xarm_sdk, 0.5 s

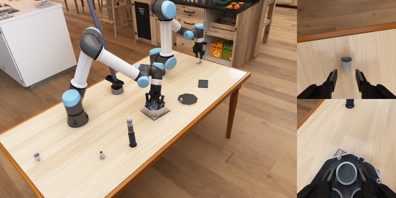R 425 -18 64, 18 -45 -88, -92 -38 0, 51. L 253 785 74, 2 2 -100, 99 -14 2, 44. Camera 1403 -985 1093, -59 56 -58, 72 69 -8
right.set_servo_cartesian([425.2, -18.2, 63.5, 179.9, -28.9, -67.6])
right.set_gripper_position(506)
left.set_servo_cartesian([253.1, 785.2, 73.9, 178.9, -1.2, 81.8])
left.set_gripper_position(439)

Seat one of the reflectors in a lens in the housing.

right.set_servo_cartesian([400.3, -47.6, 98.1, 180.3, -26.8, -67.3])
right.set_gripper_position(500)
left.set_servo_cartesian([252.9, 780.2, 35.8, 179.4, -0.7, 82.2])
